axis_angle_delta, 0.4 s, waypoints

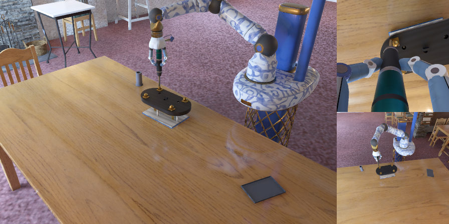R 365 -438 262, -2 2 -100, 66 75 0, 21, tips 0 -25 145, 16 8 145, -11 5 146. Base. Camera 1393 694 933, -59 -60 -54, -72 70 0

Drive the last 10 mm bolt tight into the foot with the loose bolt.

position: -0.1 0.0 -0.4; rotation: 0.56 -0.10 -0.82 0.4; gripper: 0.6; thumb: 0.1 3.3 -2.0; index: -3.2 -2.9 -3.3; middle: 2.1 -1.4 -1.6
base: 0.0 0.0 0.0
